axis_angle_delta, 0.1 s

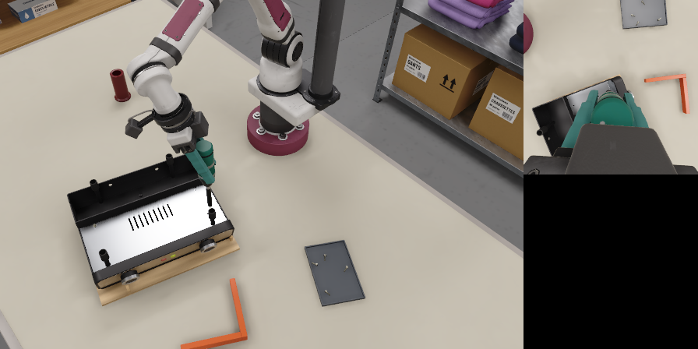R 341 158 243, -25 21 -95, 66 75 0, 35. Camera 692 695 970, -44 -48 -76, -75 66 1

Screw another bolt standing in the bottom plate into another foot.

position: -0.1 0.1 -0.9; gripper: 0.0
